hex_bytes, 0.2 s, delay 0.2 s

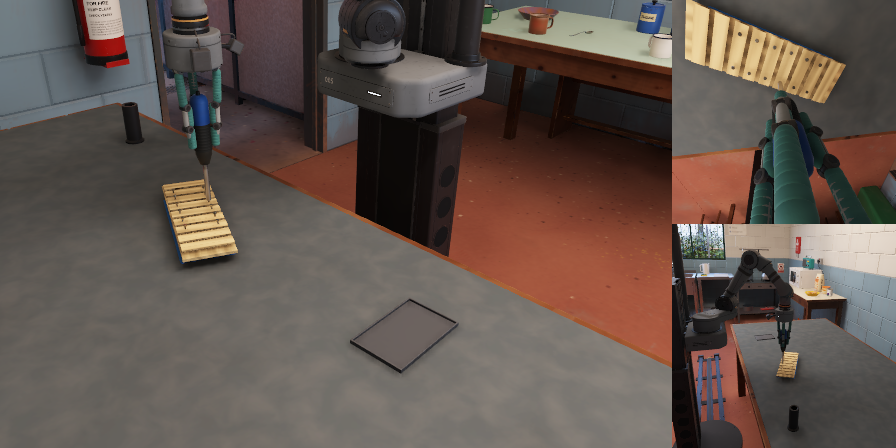R -250 441 1118, 1 100 0, -99 1 12, 34. Base. Camera 612, 1 49 87, 100 -1 0

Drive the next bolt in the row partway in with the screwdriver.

800800800800800800D75800800800
